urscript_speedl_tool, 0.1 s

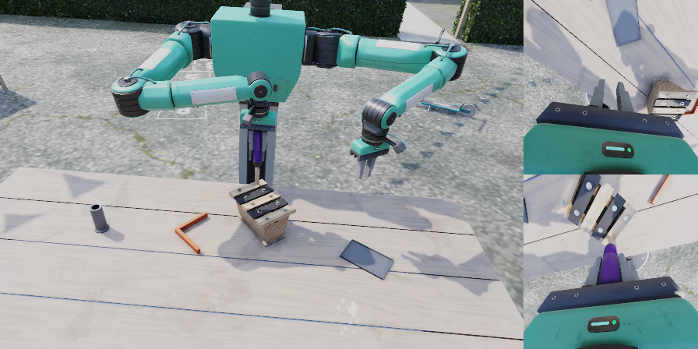R 12 622 1008, 2 100 0, -99 2 15, 29. L 344 647 909, 0 100 1, -90 0 -44, 22. Base. Camera 1659, 2 59 81, 100 -4 0

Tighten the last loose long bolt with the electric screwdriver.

speedl(in_tool([0.000, 0.000, 0.000, 0.00, 0.00, 0.00]), a=5) # right
rq_move(254) # right
speedl(in_tool([0.000, 0.000, 0.000, 0.00, 0.00, 0.00]), a=5) # left
rq_move(202) # left
set_base([0.000, 0.000, 0.00])
